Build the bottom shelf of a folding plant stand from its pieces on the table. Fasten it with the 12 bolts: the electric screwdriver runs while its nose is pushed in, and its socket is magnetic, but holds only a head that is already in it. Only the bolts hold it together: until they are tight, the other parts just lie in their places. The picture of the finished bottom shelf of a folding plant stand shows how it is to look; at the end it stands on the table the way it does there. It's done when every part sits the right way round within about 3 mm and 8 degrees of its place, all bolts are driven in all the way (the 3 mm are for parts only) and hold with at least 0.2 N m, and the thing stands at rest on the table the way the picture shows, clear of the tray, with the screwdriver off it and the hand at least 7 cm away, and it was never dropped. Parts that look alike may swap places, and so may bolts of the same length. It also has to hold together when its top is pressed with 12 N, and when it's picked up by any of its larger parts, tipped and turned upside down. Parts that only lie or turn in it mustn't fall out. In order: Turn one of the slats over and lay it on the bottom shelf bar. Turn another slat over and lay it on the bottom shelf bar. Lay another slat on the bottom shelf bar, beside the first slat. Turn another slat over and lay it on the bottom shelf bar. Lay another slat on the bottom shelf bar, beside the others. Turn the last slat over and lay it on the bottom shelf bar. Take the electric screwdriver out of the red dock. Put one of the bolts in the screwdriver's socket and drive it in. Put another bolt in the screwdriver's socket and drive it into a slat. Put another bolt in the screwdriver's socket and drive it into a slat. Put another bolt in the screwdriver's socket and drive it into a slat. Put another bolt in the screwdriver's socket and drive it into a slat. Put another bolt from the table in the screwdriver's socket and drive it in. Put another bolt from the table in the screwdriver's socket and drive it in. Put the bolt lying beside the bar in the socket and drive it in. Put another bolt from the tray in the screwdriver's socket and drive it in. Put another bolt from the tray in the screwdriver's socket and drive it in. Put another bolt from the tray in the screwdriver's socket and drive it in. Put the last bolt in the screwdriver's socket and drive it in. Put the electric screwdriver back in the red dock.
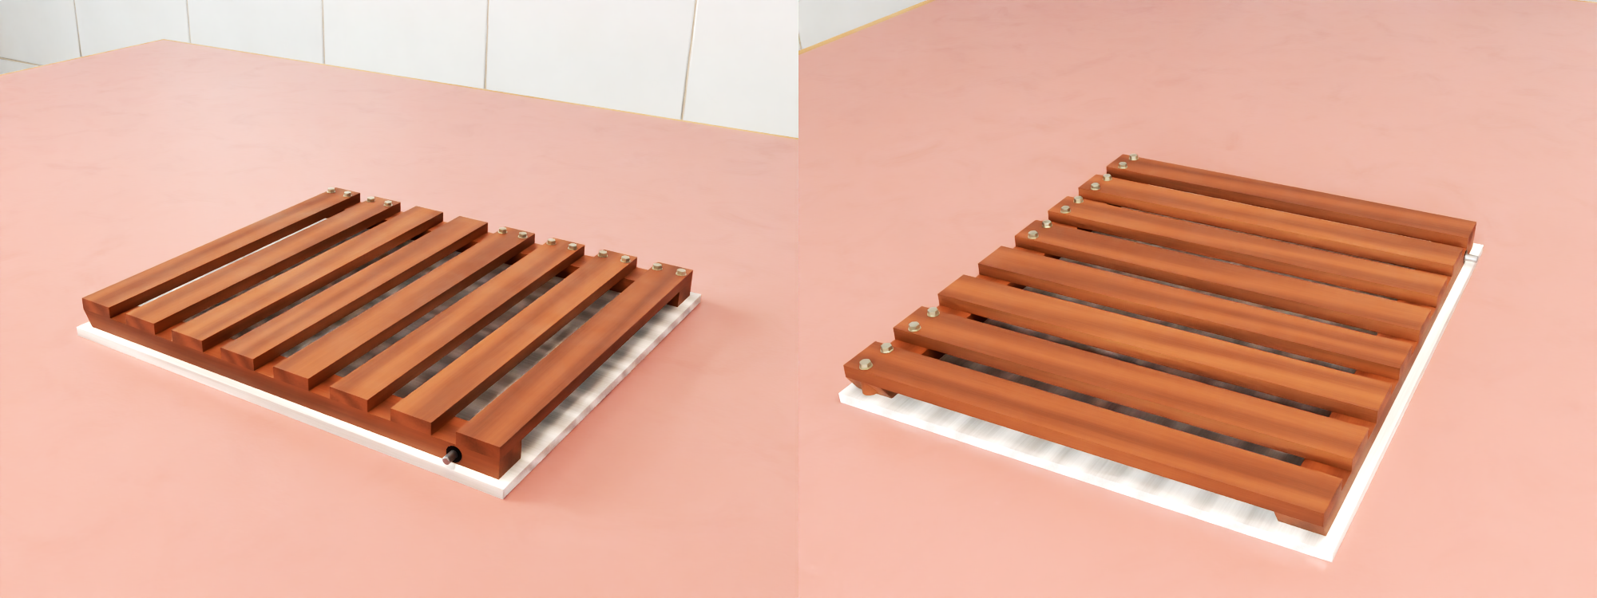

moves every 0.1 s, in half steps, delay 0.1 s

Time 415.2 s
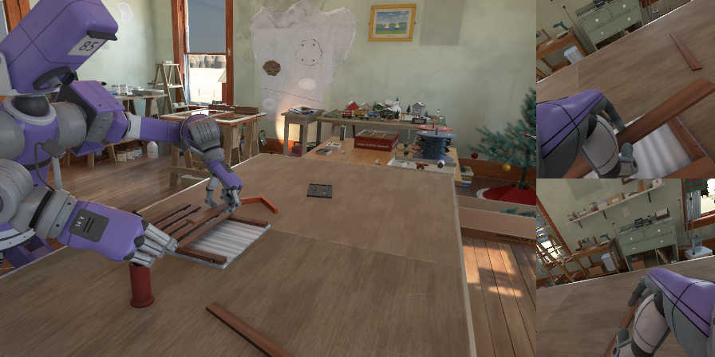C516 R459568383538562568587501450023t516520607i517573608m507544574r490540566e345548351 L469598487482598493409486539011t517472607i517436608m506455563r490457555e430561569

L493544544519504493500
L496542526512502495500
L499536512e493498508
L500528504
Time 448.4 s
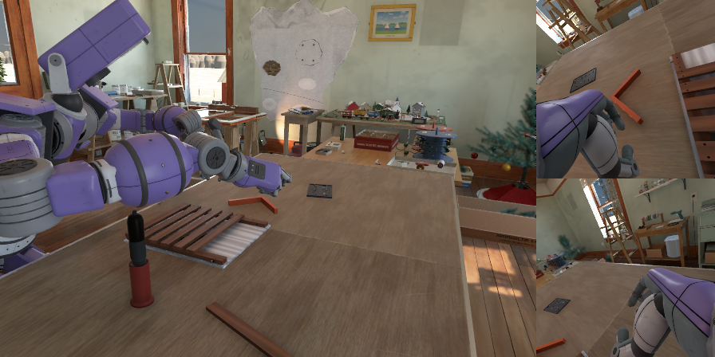C516 R499568459502562579600501497023t516520607i517573608m507544574r490540566e414548377 L453600563489599496401488493015t517474607i517432608m506456574r490460566e378557613

hold
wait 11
R500502494498498500500
R501508484494494498500
R503516466488488495500
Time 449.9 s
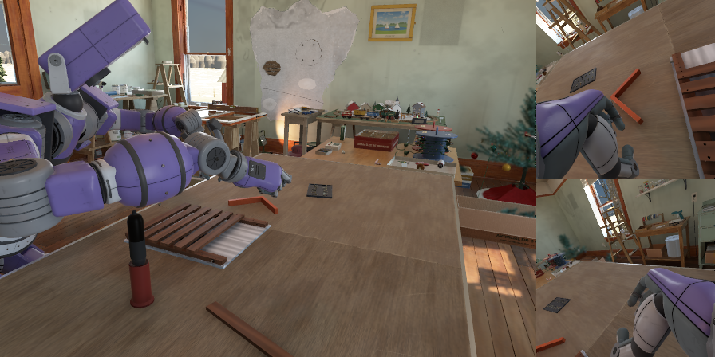C516 R499569458501563578600501498023t516520607i517573608m507544574r490540566e414548377 L453600563489599496401488493015t517474607i517432608m506456574r490460566e378557613

R500524450481482492500
R499530436477478490500
R501532432475476488500
R503534430473476488500
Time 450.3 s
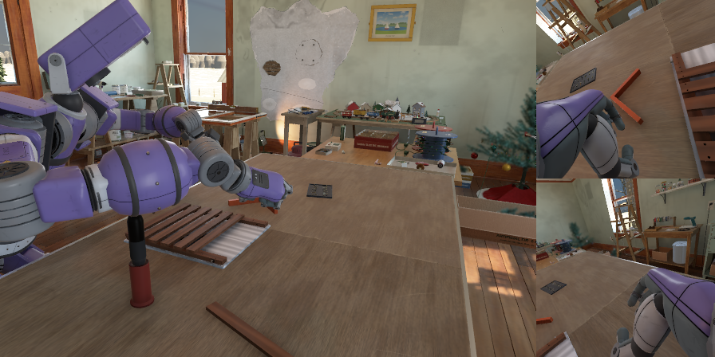C516 R499574448496572570599496510023t516520607i517573608m507544574r490540566e412549375 L453600563489599496401488493015t517474607i517432608m506456574r490460566e378557613

R503538430473476488500
R501538430473476490500
R499536432473476490500
R499538432473476488500
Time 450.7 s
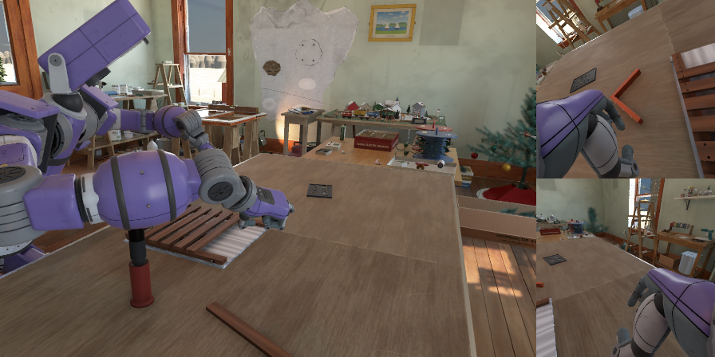C516 R499582433492584554596491528023t516520607i517573608m507544574r490540566e410551375 L453600563489599496401488493015t517474607i517432608m506456574r490460566e378557613

R499536434473476490500e500496500
R497536432473476490500
R499532434473476488500
R499534434473476488500
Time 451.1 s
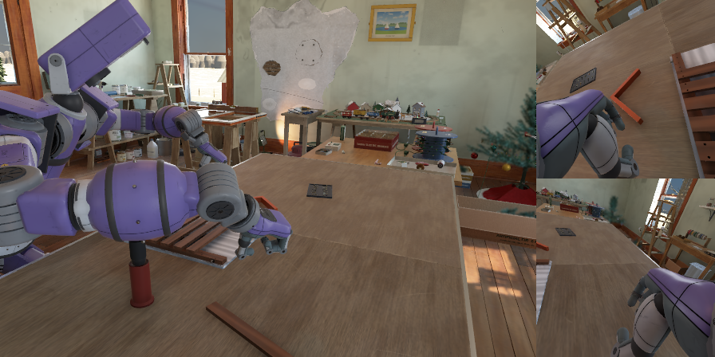C516 R499591415492594532587491549023t516520607i517573608m507544574r490540566e410551375 L453600563489599496401488493015t517474607i517432608m506456574r490460566e378557613

R501534436473476490500
R501538436473476490500
R499542438473476490500
R498544448479480492500
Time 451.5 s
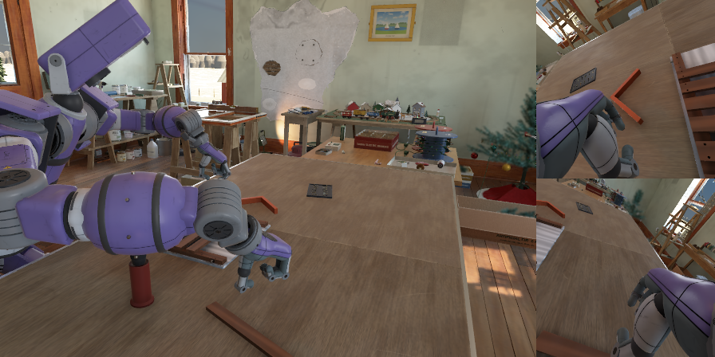C516 R499599400496599511576496565023t516520607i517573608m507544574r490540566e411552376 L453600563489599496401488493015t517474607i517432608m506456574r490460566e378557613

R499544460485486493500
R498544474488490495500
R499540488
R500530498
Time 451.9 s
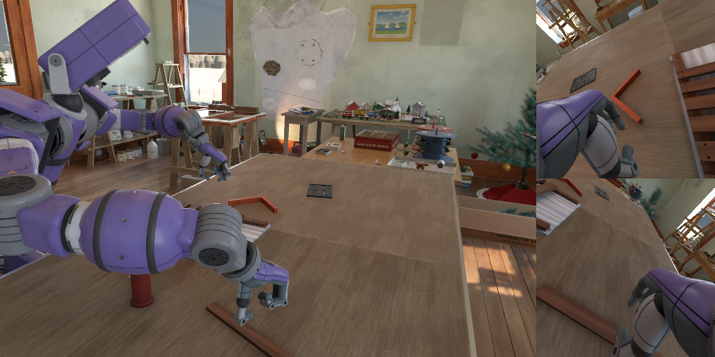C516 R499607393500600501569500572023t516520607i517573608m507544574r490540566e412554376 L453600563489599496401488493015t517474607i517432608m506456574r490460566e378557613

R500514500
hold
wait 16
R500502500
R500512498
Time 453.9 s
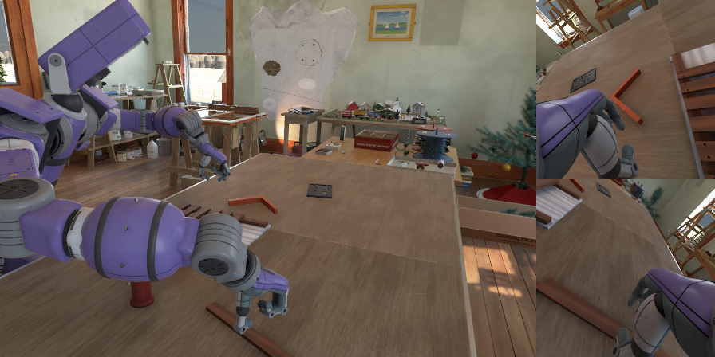C516 R499611392500600500569500572023t516520607i517573608m507544574r490540566e412556377 L453600563489599496401488493015t517474607i517432608m506456574r490460566e378557613

R498522496
R496530496
R496534496500502500500e500504500
R498530496
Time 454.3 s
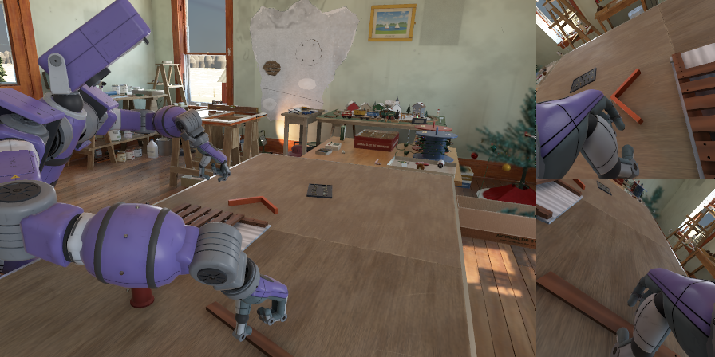C516 R498615392499600500569500572023t516520607i517573608m507544574r490540566e412557377 L453600563489599496401488493015t517474607i517432608m506456574r490460566e378557613

R500520496
R500518500
R500514500
R498508500
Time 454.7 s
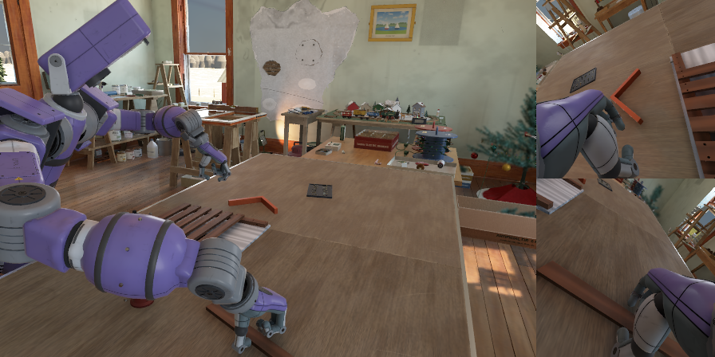C516 R498620391500600500570500572023t516520607i517573608m507544574r490540566e412558377 L453600563489599496401488493015t517474607i517432608m506456574r490460566e378557613

hold
hold
Rt500504499i500497500
Rt501506499i501495500
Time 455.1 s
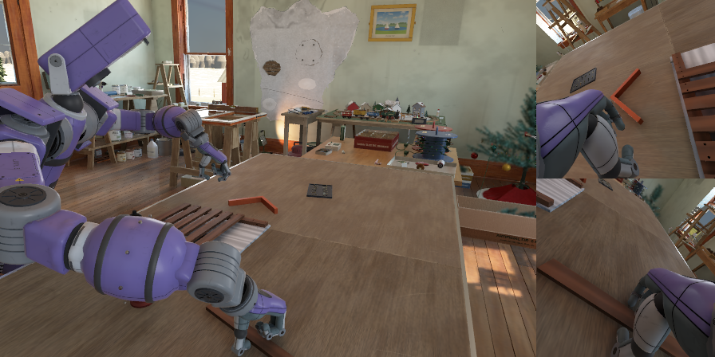C516 R498622391500600500570500572023t516520607i517573607m507544574r490540566e412559377 L453600563489599496401488493015t517474607i517432608m506456574r490460566e378557613

Rt501505500
Ri501495500
Ri500496500
Rt500501500i500496501
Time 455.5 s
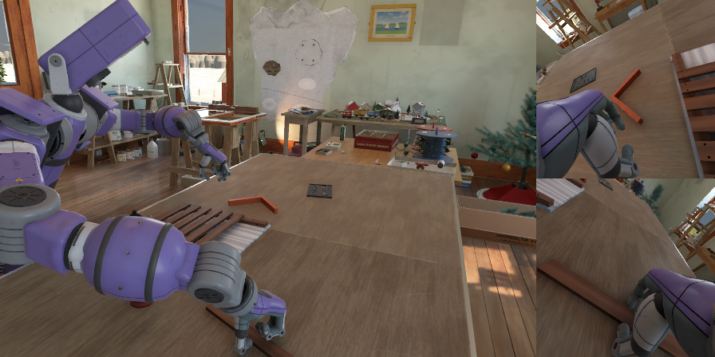C516 R498622391499600500570500572015t517526606i518568607m507544574r490540566e412559377 L453600563489599496401488493015t517474607i517432608m506456574r490460566e378557613

Rt500502500i500496501
Rt500504500i500500501
Rt500501499i500499499
Rt500503498i500497498m500500499r500500499
Rt500504497i501494497m500500497r500500497
Rt500505498
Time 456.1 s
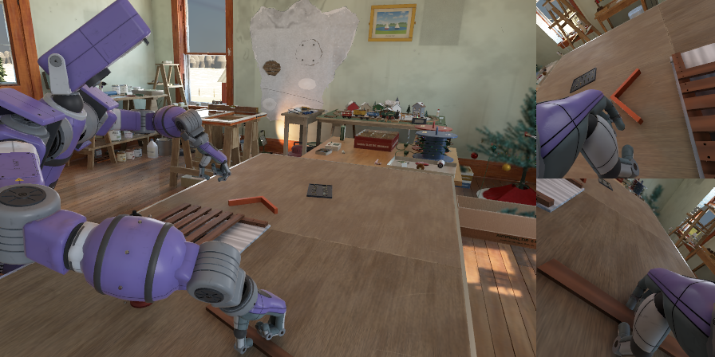C516 R498622391499600500570500572012t517527606i518565608m507544574r490540566e412559377 L453600563489599496401488493015t517474607i517432608m506456574r490460566e378557613

Rt500505499i501493498m500500497r500500497
Rm500500497r500500497
Rm500500497
Rm500500497r500500497
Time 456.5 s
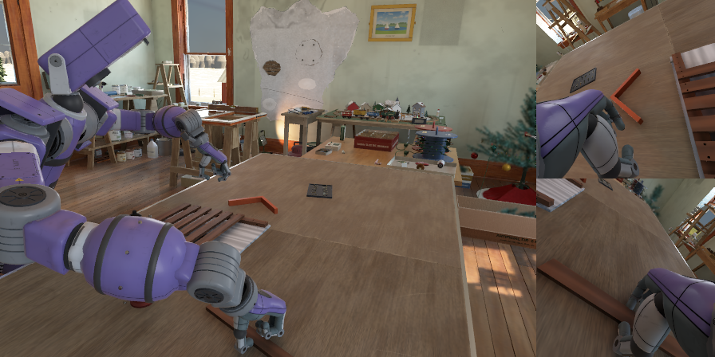C516 R498622391500600500570500572011t517528606i518564608m507544570r490540562e412559377 L453600563489599496401488493015t517474607i517432608m506456574r490460566e378557613

Rm500500497r500501497
Rm500500497
Rm500500497r500501498
R500498500r500501498
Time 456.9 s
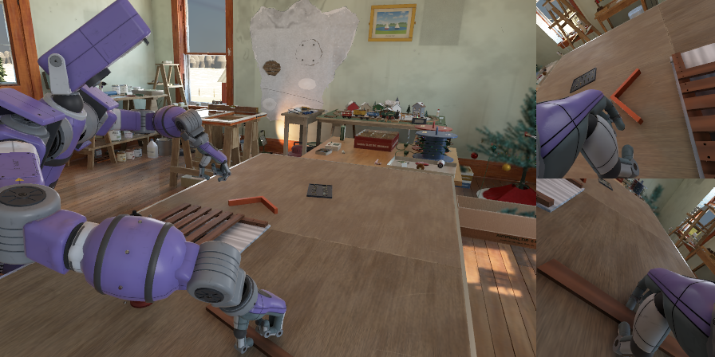C516 R498622391499600500570500572011t517528607i518564608m507544566r490541558e412559377 L453600563489599496401488493015t517474607i517432608m506456574r490460566e378557613

R500488500m500501498
R500470500r500501499
R502444500r500502499
R502424502
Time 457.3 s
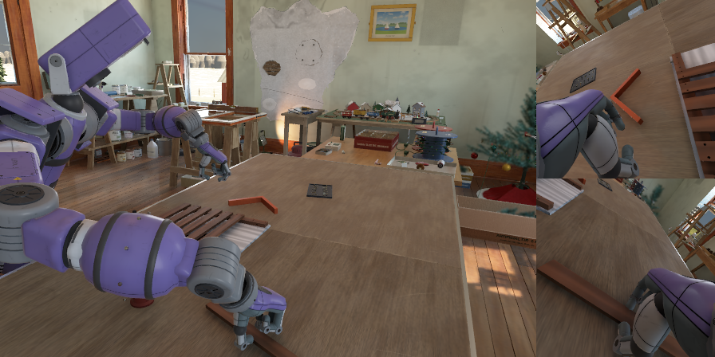C516 R498619391499600500570500572011t517528607i518564608m507545563r490542556e412558377 L453600563489599496401488493015t517474607i517432608m506456574r490460566e378557613

R502408504
R502402504
R500404504
R500402502e502464498
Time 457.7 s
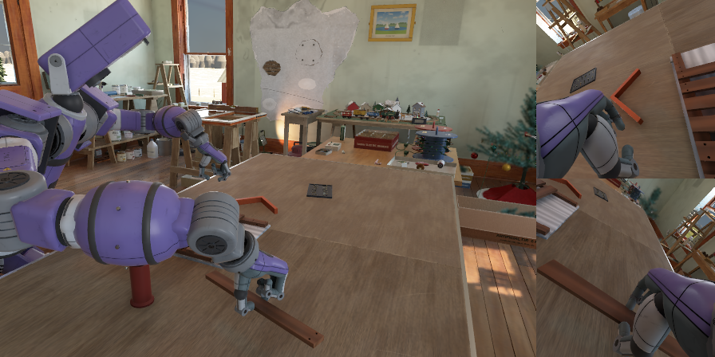C516 R498601392500600500570500572011t517528607i518564608m507545563r490544555e411552375 L453600563489599496401488493015t517474607i517432608m506456574r490460566e378557613

R500400502500498500500
R500402504
R500408504
R500422502
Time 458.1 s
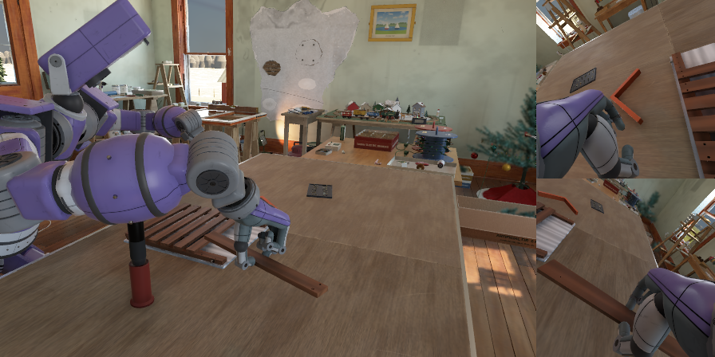C516 R498582392500600500569500572011t517528607i518564608m507545563r490544555e412545376 L453600563488599496401488493015t517474607i517432608m506456574r490460566e378557613

R502444502
R502464500
R502484500
hold
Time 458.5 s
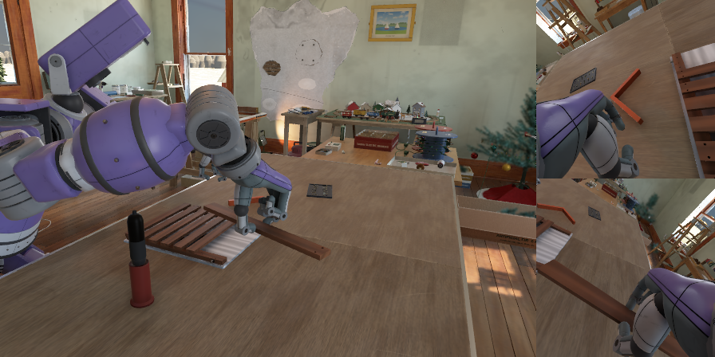C516 R498567392500600500569500572011t517528607i518564608m507545563r490544555e415541377 L453600563489599496401488493015t517474607i517432608m506456574r490460566e378557613

hold
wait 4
Ri501493497
B501502500
B503506500
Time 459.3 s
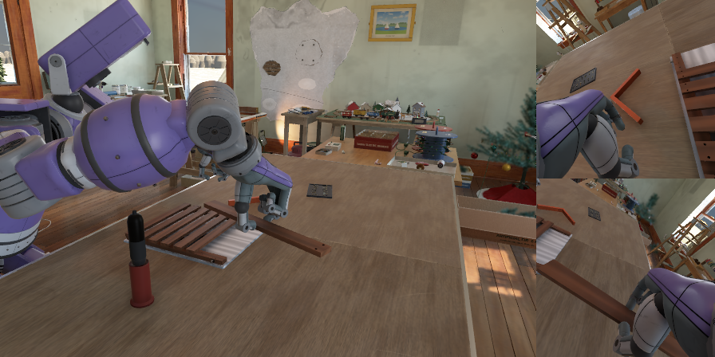C516 R499566392500600500569500572011t517528607i518564608m507545563r490544555e415541378 L453600563489599496401488493015t517474607i517432608m506456574r490460566e378557613

Rt501505497 B506510500
B508514500
B510518500
B511522500
